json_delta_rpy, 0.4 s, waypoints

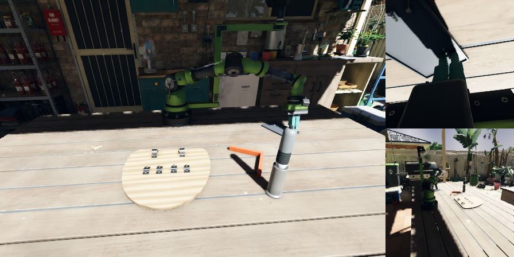R 199 550 20, 26 1 -97, -3 100 0, 6. Camera 906 29 422, -88 5 -47, 7 100 -2

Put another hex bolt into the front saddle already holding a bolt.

{"arm": {"position": {"x": 8.4, "y": -8.1, "z": 31.5}, "rotation": {"roll": -0.2, "pitch": -1.4, "yaw": 0.5}, "grip": 0.06}}
